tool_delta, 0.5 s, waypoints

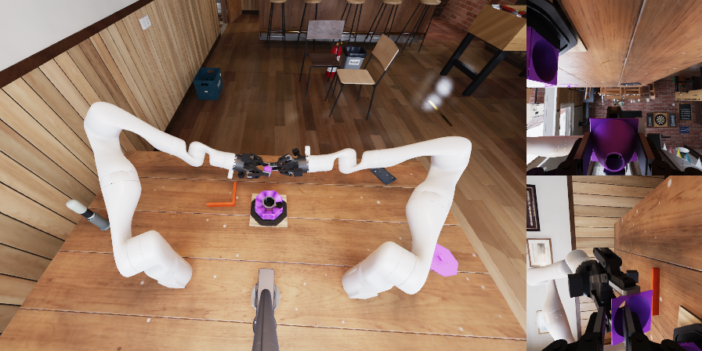R 52 661 570, -98 18 5, 18 98 -1, 18. L 11 678 571, 96 26 -5, 5 0 100, 45. Camera 819, 0 79 62, 100 0 0

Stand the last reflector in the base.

R500500500500500500482 L500500500500500500495
